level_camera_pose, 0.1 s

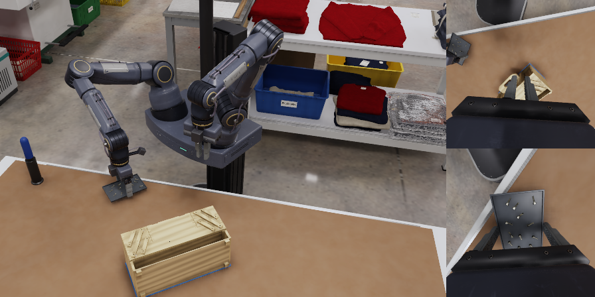R -365 1163 1241, 0 100 0, 54 0 -84, 96. L -49 874 1086, 0 100 0, 90 0 -44, 16. Base. Camera 1186, 1 62 79, 100 -2 0
R409791560500600500554500416096 L488719521500600500590500456016 B500500500

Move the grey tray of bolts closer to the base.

R409791561500600500554500416086
